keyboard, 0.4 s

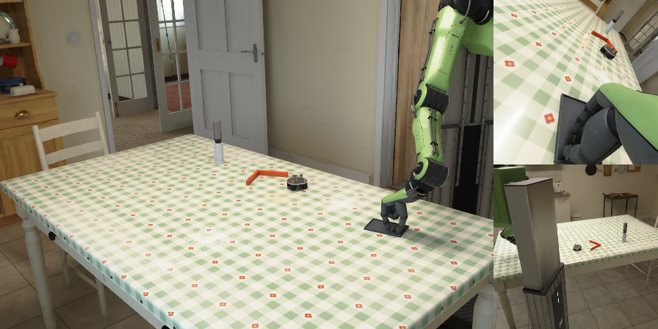R 403 668 1345, 1 100 1, -59 0 81, 10, tips 15 29 124, 15 64 125, 7 43 74, -10 40 66. Base. Camera 686, -2 32 95, 100 5 0

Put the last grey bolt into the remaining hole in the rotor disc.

> d2 r1 s3 i1 q2 l2
